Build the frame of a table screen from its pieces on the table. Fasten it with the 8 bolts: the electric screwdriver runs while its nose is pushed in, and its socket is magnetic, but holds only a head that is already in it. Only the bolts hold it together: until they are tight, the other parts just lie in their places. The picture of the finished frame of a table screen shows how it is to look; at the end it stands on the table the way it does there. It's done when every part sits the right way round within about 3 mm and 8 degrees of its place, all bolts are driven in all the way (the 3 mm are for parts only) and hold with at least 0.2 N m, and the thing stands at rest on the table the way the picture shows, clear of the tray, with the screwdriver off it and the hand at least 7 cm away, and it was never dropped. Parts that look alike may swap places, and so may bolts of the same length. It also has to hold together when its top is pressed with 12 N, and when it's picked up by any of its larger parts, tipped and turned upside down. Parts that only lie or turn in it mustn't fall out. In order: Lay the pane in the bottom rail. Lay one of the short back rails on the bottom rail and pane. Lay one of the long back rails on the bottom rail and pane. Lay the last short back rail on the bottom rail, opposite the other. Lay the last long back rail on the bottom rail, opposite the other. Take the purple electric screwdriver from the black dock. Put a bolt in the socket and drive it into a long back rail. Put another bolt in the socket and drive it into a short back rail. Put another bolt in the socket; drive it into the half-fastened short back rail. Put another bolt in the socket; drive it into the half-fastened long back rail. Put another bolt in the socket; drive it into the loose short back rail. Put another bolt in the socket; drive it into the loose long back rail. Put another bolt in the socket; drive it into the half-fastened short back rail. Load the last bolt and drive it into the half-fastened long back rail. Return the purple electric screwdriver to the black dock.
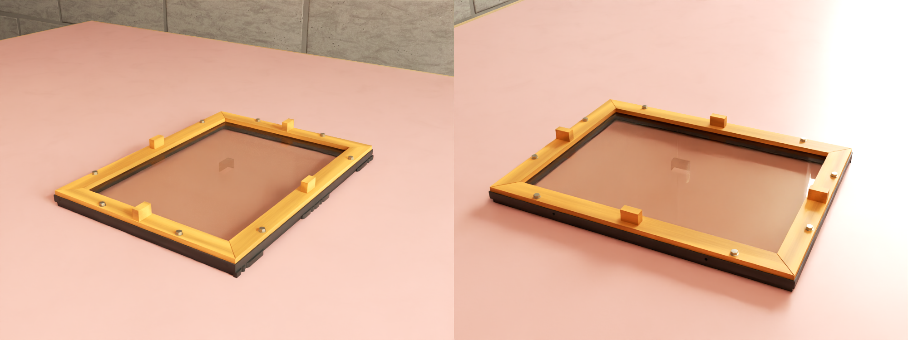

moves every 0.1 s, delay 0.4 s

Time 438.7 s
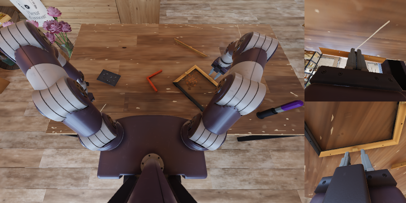C568 R605673369500600500436500576035e579570323 L406673304495588453600500490006e422556313 E500568

B500492500
B501480500
B502467499
L505497500 B503456499
B503447498
B504441498
B504436498
B504435499
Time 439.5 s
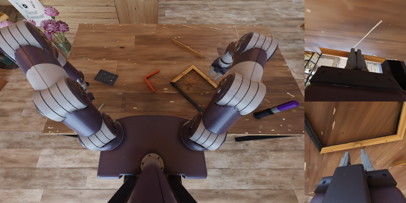C568 R606672369501600500436500576035e582570323 L407673304496588453600500491006e424556313 E500568

B504437499
B503440498
B503446498
B503456499
B502467499
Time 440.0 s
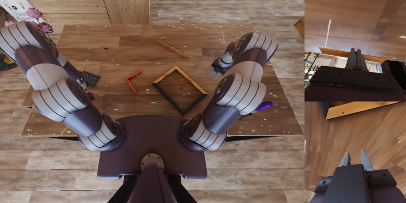C568 R605673369500600500435500576035e579570322 L406673304495588453600500490006e422556313 E500568

B501479500
B500491500
hold
hold
hold
